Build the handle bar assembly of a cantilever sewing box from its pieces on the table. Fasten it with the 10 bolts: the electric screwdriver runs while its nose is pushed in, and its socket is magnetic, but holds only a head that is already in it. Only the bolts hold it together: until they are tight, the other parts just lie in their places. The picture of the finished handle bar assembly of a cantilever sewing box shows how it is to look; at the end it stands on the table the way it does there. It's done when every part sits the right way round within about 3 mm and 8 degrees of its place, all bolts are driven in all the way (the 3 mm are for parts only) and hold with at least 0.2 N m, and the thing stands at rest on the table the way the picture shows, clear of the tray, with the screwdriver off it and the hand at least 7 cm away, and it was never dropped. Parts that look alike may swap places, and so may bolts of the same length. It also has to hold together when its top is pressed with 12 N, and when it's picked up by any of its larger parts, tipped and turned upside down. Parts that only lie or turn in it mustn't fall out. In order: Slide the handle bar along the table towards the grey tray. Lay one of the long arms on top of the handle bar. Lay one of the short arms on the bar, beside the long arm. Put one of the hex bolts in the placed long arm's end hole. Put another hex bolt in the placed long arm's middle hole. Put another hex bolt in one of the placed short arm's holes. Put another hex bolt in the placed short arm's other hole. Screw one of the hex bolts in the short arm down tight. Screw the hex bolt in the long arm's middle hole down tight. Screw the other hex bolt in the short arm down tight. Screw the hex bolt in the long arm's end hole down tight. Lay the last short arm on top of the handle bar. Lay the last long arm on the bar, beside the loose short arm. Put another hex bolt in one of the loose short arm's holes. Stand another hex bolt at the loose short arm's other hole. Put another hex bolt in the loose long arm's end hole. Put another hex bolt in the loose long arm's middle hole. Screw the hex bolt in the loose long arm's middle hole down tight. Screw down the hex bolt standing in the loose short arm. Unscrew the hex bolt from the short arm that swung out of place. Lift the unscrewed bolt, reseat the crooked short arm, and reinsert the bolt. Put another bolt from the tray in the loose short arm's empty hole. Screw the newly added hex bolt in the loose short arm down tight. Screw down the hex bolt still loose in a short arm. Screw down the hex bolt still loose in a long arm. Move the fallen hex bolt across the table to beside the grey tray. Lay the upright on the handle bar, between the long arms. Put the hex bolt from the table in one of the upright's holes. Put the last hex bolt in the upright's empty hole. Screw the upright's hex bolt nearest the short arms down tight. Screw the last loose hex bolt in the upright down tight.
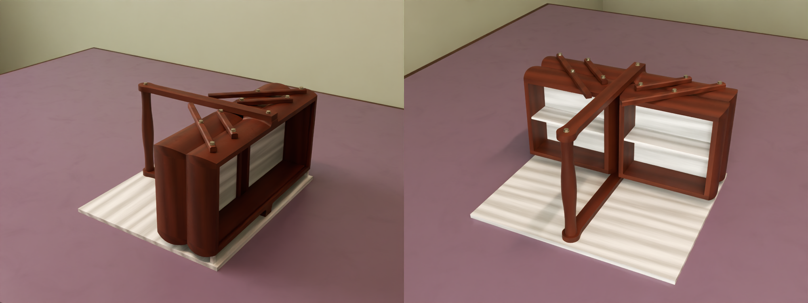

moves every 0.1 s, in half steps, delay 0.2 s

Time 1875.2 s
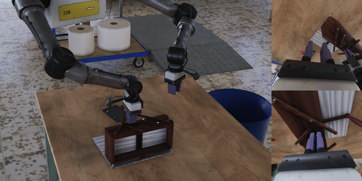C527 R504748657499600504442496581006e433666635 L551722684500600503440503420026e567656761

R500502497498380499500
R500502497498380499500
R500502497500382500500e514480496
R500502497500382500500
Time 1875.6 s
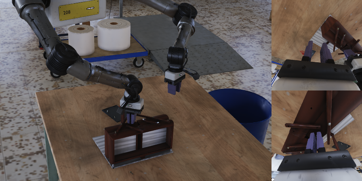C527 R503748657496600501400496506006e435661634 L551722684500600503440503420026e567656761

R501502498498380499500
R501502498498380499500
R501502498498380499500e513482501
R501502498500380500500
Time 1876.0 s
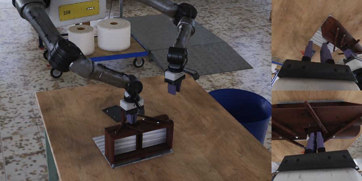C527 R502748655497600497442496419006e438658633 L551722684500600503440503420026e567656761

R501502498500386500500
R501502498500426500500
hold
R501502498498496499500
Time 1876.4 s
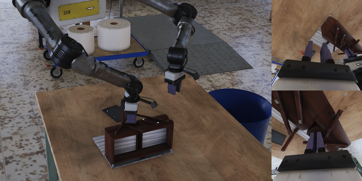C527 R503748653500600496511496401006e440655633 L551722684500600503440503420026e567656761

R501500498
hold
R501498498
R501496498
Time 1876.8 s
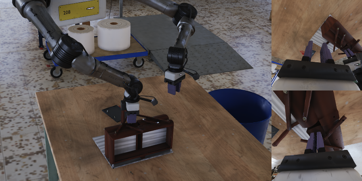C527 R503748653500600496517496401006e440655633 L551722684500600504440503420026e567656761

hold
hold
hold
hold
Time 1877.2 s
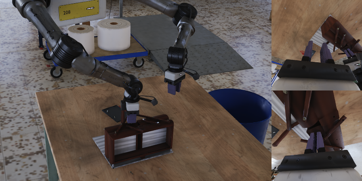C527 R503748653500600496516496401006e440655633 L551722684500600504440503420026e567656761

hold
hold
hold
hold
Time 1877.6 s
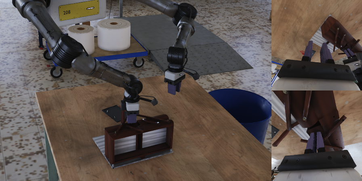C527 R503748653500600496516496401006e440655633 L551722684500600504440503420026e567656761

hold
hold
R503498500
R503500500
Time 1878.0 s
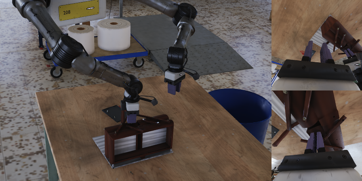C527 R503748653500600496516496401006e440655633 L551722684500600504440503420026e567656761

R501502498
hold
R501502498501500498514
R501502498501500498506
